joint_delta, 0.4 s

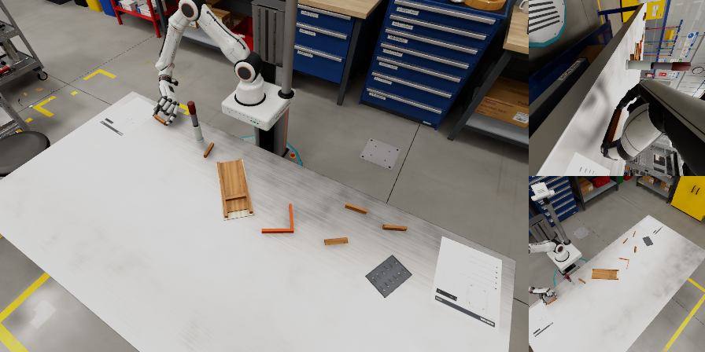R joints 77 39 110 -98 -88 -9, 373 -385 787, 76 -13 -64, 16 99 -1, 58, tips 22 13 177, 21 120 178, 9 64 89, -14 61 79, -31 59 72. Torso joints 467. Base. Camera 1157 757 1847, -53 -33 -78, -52 86 0

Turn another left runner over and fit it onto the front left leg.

R450452480396536606485t501516499i501484499m500500500r499500500l501500500 B500500500
